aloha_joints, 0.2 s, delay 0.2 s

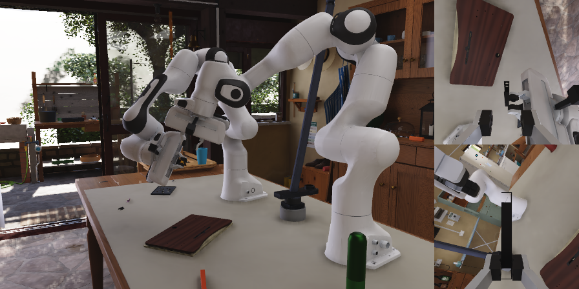R joints 8 14 5 132 71 94 92, 428 -69 249, -50 86 -12, 49 17 -85, 11. L joints -5 -21 50 141 24 35 85, 425 6 321, 26 -21 -94, 80 -49 33, 30. Camera 863 1145 487, -42 -90 -14, -90 43 -1
[-0.095, -0.368, 0.867, 2.467, 0.427, 0.611, 1.481, 0.37, 0.141, 0.245, 0.085, 2.305, 1.241, 1.633, 1.602, 0.13]

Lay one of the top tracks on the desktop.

[-0.095, -0.369, 0.867, 2.467, 0.427, 0.611, 1.481, 0.37, 0.146, 0.244, 0.091, 2.307, 1.257, 1.631, 1.617, 0.00]
